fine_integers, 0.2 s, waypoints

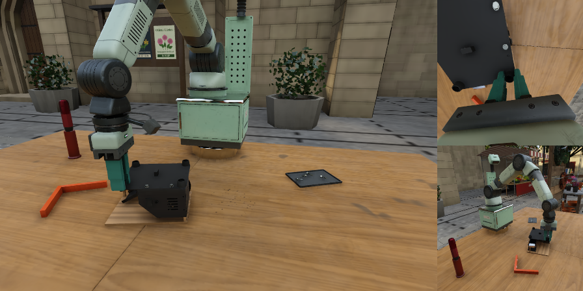R 524 -90 107, 0 0 -100, 97 25 0, 20. Camera 934 229 353, -92 -21 -32, -22 97 0
52447,-8996,10703,19276,24788,43,2019

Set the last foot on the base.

52447,-8994,10705,19380,24693,69,3019
